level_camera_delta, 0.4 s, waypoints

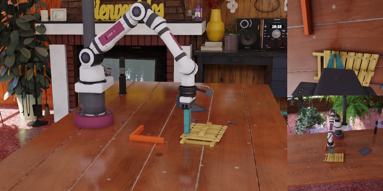R 160 486 1481, 0 100 -2, 37 2 93, 6. Camera 514, 0 23 97, 100 1 0

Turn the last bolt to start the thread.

R500500500500511500510
